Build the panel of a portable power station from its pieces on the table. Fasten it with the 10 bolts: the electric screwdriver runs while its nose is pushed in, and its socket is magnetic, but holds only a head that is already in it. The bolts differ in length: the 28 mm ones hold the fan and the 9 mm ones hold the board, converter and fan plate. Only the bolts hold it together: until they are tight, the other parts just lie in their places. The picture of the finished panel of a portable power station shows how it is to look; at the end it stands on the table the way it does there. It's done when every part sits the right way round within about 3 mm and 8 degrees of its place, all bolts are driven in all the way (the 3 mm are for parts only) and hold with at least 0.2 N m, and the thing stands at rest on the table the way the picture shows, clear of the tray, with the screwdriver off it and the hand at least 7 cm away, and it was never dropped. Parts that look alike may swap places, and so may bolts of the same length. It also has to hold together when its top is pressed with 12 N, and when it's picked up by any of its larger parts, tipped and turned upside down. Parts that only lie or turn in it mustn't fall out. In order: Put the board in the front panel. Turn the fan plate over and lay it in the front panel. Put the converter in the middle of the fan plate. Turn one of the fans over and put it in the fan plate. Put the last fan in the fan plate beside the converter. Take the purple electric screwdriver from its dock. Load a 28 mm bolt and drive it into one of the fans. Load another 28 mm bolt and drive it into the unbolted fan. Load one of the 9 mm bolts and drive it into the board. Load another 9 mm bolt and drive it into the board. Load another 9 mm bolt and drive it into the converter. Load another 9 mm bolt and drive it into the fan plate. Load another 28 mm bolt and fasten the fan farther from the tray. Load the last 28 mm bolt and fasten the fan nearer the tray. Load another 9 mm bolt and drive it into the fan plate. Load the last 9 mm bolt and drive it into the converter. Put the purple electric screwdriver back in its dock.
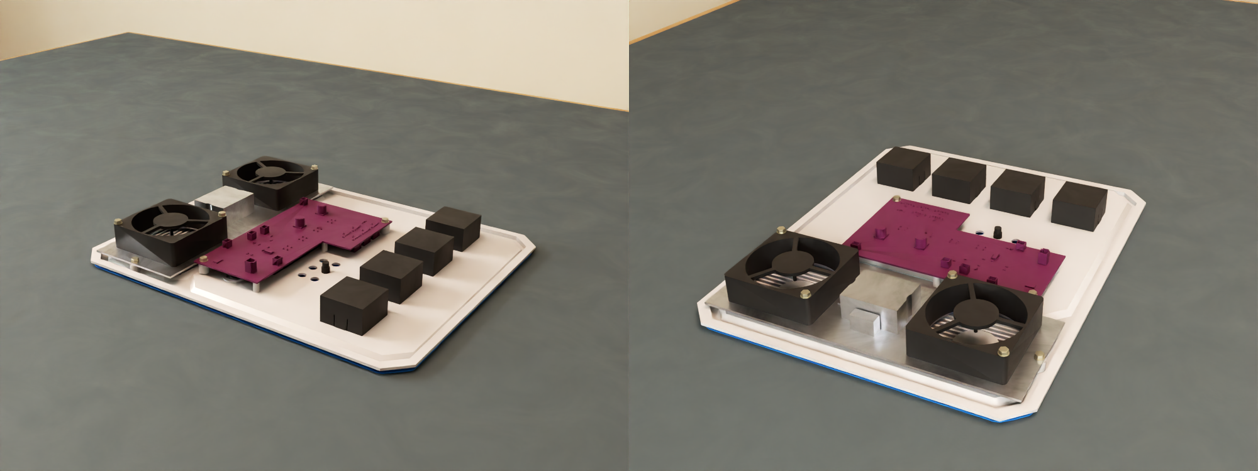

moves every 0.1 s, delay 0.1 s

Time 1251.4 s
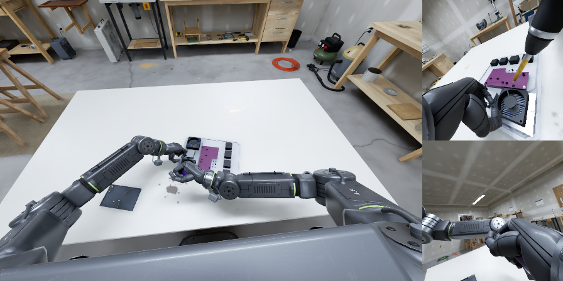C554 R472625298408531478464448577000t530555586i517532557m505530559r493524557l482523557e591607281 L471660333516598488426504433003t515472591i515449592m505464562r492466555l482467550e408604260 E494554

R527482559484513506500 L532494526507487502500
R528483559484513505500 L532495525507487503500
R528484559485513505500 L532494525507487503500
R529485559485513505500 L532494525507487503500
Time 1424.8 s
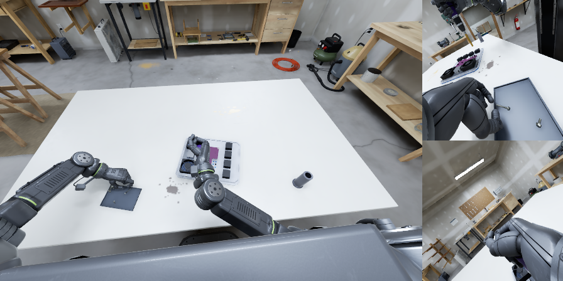C554 R485609324422508563562496578000t530555585i517532556m505530558r492525557l483524555e568629246 L410671302506597476402501478006t515475591i515446592m505464562r491466555l482467550e391593246 E494554

L501500499
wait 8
Rr499510486
hold
hold
Rt499502500
hold
hold
hold
Rl499511482
hold
hold
Rt499502498
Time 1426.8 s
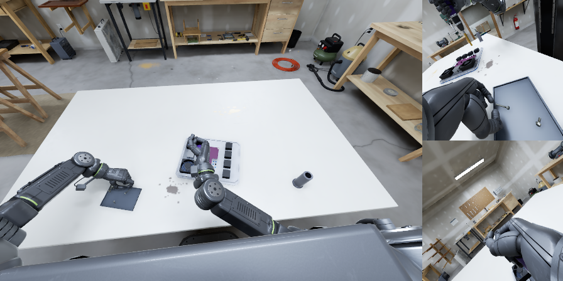C554 R485609324422508563562495578000t530555585i517532556m505530558r493525557l482524555e568629246 L410671302505597476402500479006t515475591i515446592m505464562r491466555l482467550e392593246 E494554

hold
hold
Rl498511483
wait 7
Rr499510487
hold
hold
hold
hold
Ri499506491l499511483
Rt498501499 L502502494
L503506489500501500500
L503509486500502500500
Rt499501500 L503509488
L503508492
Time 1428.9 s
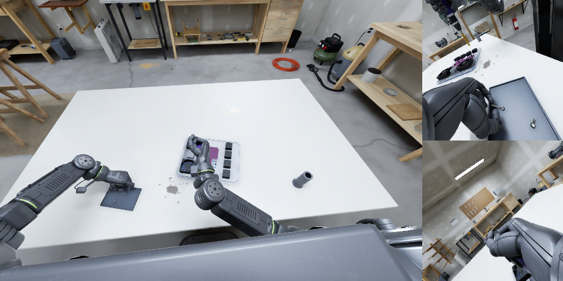C554 R485609324422508563562495578000t529555585i517532556m505530558r493525557l483524555e568629246 L411673299505597476402500480006t515475591i515446592m505464562r491466555l482467550e391593245 E494554

L502506495
L502505497e501500503
L501504498
L501503499
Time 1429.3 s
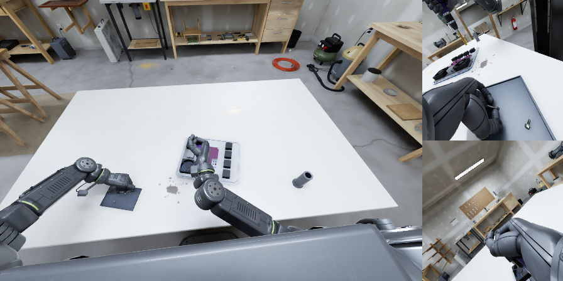C554 R485609324422508563562496578000t529554586i517532556m505530558r493525557l483524555e568629246 L411676298505597476402501481006t515475591i515446592m505464562r491466555l482467550e392594245 E494554

hold
Rl498511483 Li499500500
hold
Rt500502499 Lt500501500
Li500499500
hold
L500500499
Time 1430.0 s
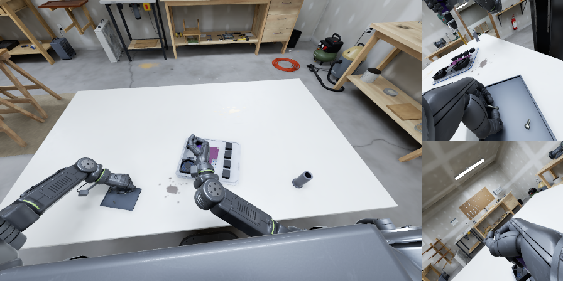C554 R485609324422508563562495578000t530555586i517532556m505530558r493525557l482524555e568629246 L411676298505597476402500481007t515475590i515447591m505464562r491466555l482467550e392594245 E494554

Li499499500
Rt499502498 Lt499501501
hold
Lt499498501i500502501
Lt500499501i500501501
Ri500506491 Lt500498499i500502499m500500499l500500499
Rt499501500 L501501499t501496498i501504498m501500497r500500497l500500498
Rl499511483 Ll501500498
Lm500500497l501500498
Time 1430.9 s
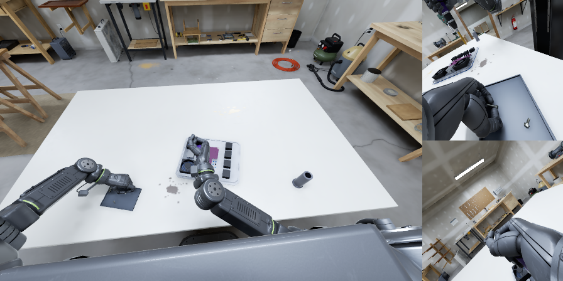C554 R485609324422508563562496578000t529555585i517532556m505530558r493525557l482524555e568629246 L411676298505597476402500481002t515472589i515449590m505464561r491466554l482467549e392594245 E494554

Lt500498500i500502500m500500497r500500498l501500498
Lr500500498
Lt500498500i500502500m500500497r500500498l500500498
L501500499t500498500i500502500r500500498l500500498
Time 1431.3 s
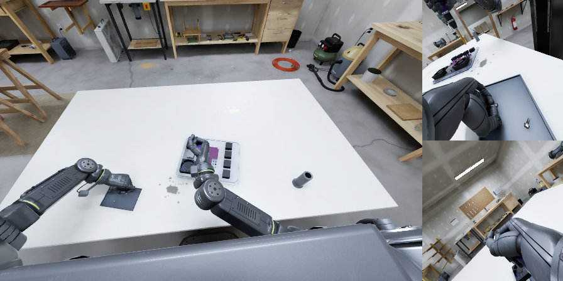C554 R485609324422508563562495578000t529555585i517532556m505530558r493525557l483524555e568629246 L411677298505597476402500481000t515469589i516452590m505464557r492466551l483467547e392594245 E494554

Lt500498500i500502500m500500498r500500498
Rl499511484 L501501499t500498500i500502500m500499498r500499498l500499498
Lt500498500
Li500502500
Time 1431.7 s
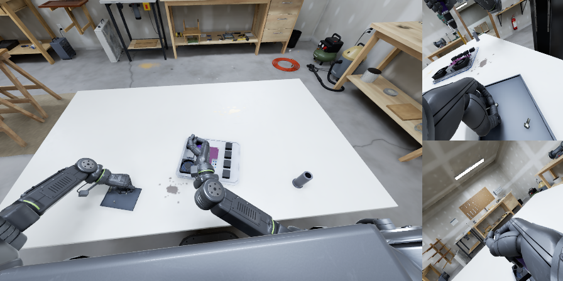C554 R485609324422508563562495578000t529555585i517532556m505530558r493525557l483524555e568629246 L411677298505597476402500481000t515467588i516454590m505463555r492466549l482467544e392594245 E494554

L500500499r500499499l500499499
hold
Lt499498500l500499500
hold
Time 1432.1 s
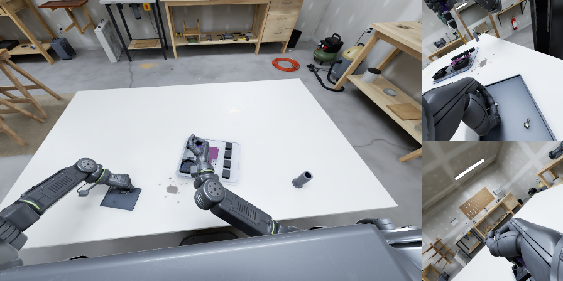C554 R485609324422508563562496578000t529555585i517532556m505530558r493525557l483524555e568629246 L411677298505597476402500481000t516467588i516454590m505463554r492465548l482466543e392594246 E494554

hold
Rl498511484 Li500502500
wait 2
Lt500498500
L501501499e512521491
hold
L501501499500500500500m500500501
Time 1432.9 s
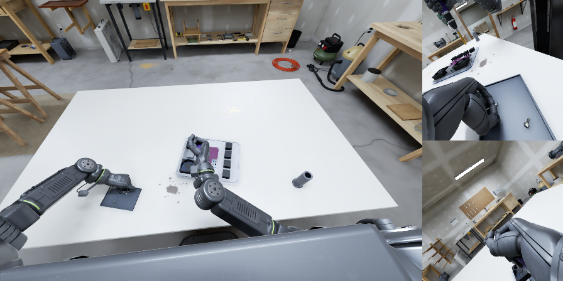C554 R485609324422508563562495578000t529555585i517532556m505530558r493525557l482524555e568629246 L411676298505597476402500481000t515466589i516455590m505463554r492465548l482465544e392595245 E494554

Li500502499
hold
hold
hold
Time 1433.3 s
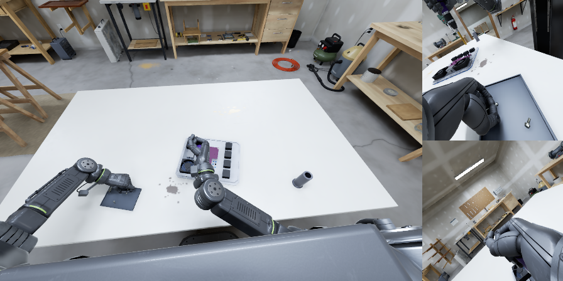C554 R485609324422508563562496578000t529555585i517532556m505530558r493525557l482524555e568629246 L411676298505597476402501481000t515466589i516455590m505463555r492465548l482465544e394599243 E494554

Rl498511483
hold
hold
hold
Lt501498500
hold
hold
hold
Rl499511483
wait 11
Rl498510483
hold
hold
hold
hold
L501500498
L501498499e497496501
L501496499
Rl499511483 L501494499
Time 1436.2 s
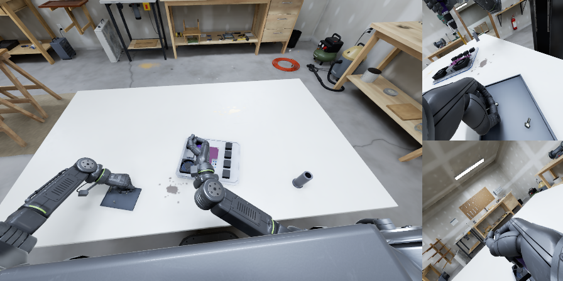C554 R485609324422508563562495578000t529555585i517532556m505530558r493525557l482524555e568629246 L411676298505597476402501481000t515466589i516454590m505463555r492465548l482465544e394599243 E494554

L501491499e493490500
L501487499t500497499i500504499
L502482498m500499499r500499500e488484498
L507480499500497500500
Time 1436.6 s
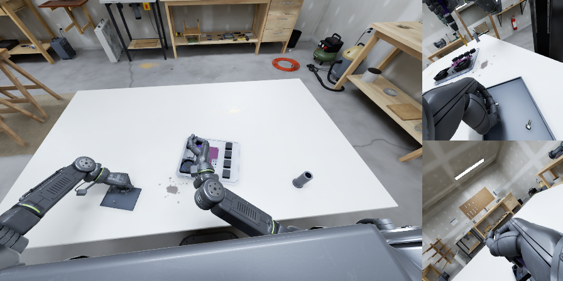C554 R485609324422508563562495578000t529555585i517532556m505530558r493525557l483524555e568629246 L411673298505597476402500481000t515466590i516455591m505463555r492465548l482465544e392596243 E494554

L515480500500492500500i501504498
L525483500500487500500t501496498
L534489501500482500500
Rr498510487 L541494502500478499500
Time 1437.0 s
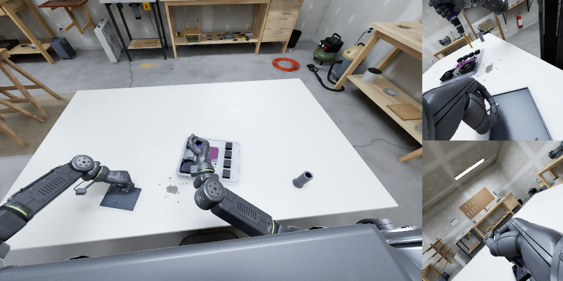C554 R485609324422508563562495578000t529555585i517532556m505530558r493525557l483524555e568629246 L416668298506597477404500473000t516466590i516455591m505462554r492464548l482465544e389592240 E494554

L546498503500476499500t500496498l500500499
L548501503500474499500r500500499
L549502503500473500500
L548505503501474500500
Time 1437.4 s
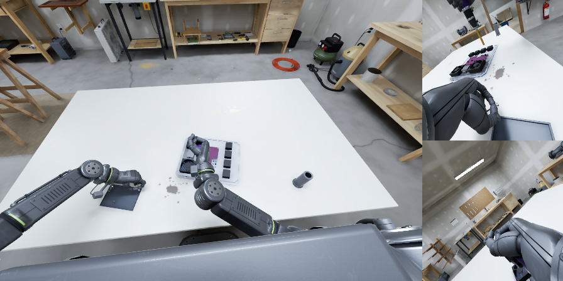C554 R485609324422508563562495578000t529555585i517532556m505530558r492525557l483524555e568629246 L429667300512597479413499450000t515466590i516455591m505462554r492464548l482465543e388591236 E494554

L544510503501477499500
Rr499510487 L535515502501482499500
L524518501501488499500
L514517500
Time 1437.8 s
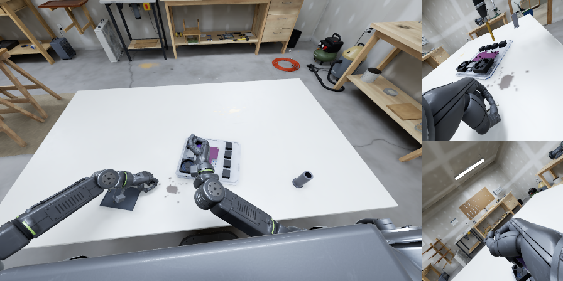C554 R485609324422508563562495578000t529555585i517532556m505530558r492525557l483524555e568629246 L441671301517597482428500431000t515466590i516455591m505462554r492464547l482465543e389594234 E494554

L507513499
L504510499
Rl498510483 L502507499500499500500
L501506499
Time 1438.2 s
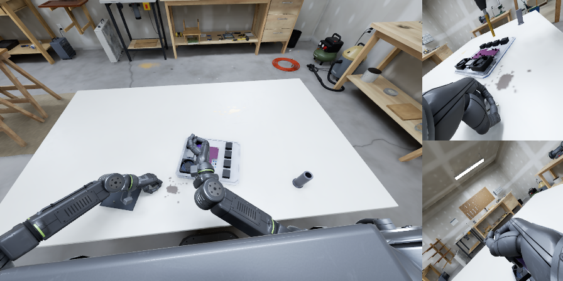C554 R485609324422508563562495578000t529555585i517532556m505530558r492525557l483524555e568629246 L444675301518597483430500428000t515466590i516455591m505462554r492464547l482465543e391597234 E494554

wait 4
Rl499511483
hold
Lt501496498
hold
Rr499510486
hold
hold
Lt500497498i500503498
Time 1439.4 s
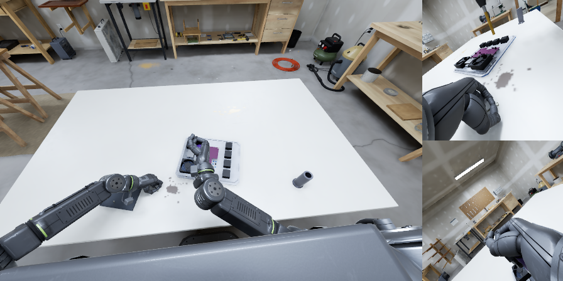C554 R485609324422508563562495578000t529555585i517532556m505530558r493525557l483524555e568629246 L444676301518597483431500428000t515466590i516455591m505462554r492464547l482465543e392598234 E494554

Lt500499499i500501499
Lt500501500i500499500
hold
Lt500502500i500498500
hold
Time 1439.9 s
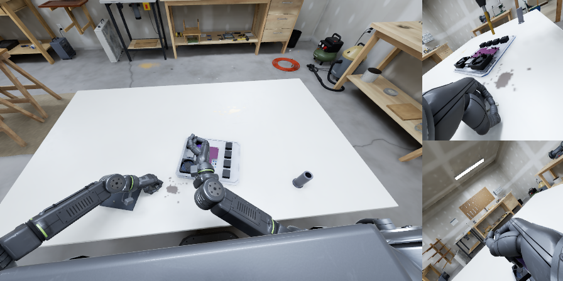C554 R485609324422508563562495578000t529555585i517532556m505530558r493525557l483524555e568629246 L444676301518597483431500428000t515466590i516454591m505462554r492464547l482465543e392598234 E494554

L501499500t500502500i500498500
Lt500504501i500496501m500501503r500500501l500500502
Li499497501m500500505r500502505l500501503
Lm500500505l501502505
